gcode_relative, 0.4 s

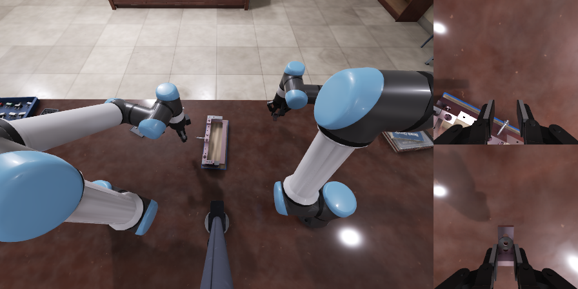R 549 -318 71, 0 -1 -100, 16 99 -1, 19. L 374 170 111, -1 -2 -100, 89 46 -1, 30. Camera -94 1 847, 50 0 -87, 1 -100 0

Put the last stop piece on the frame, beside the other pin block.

T1 G91 G1 X-1.2 Y91.2 Z10.3 A-0.4 B0.1 C-23.5 S0.0
T2 G91 G1 X56.2 Y76.2 Z3.4 A0.0 B-0.1 C16.7 S30.4
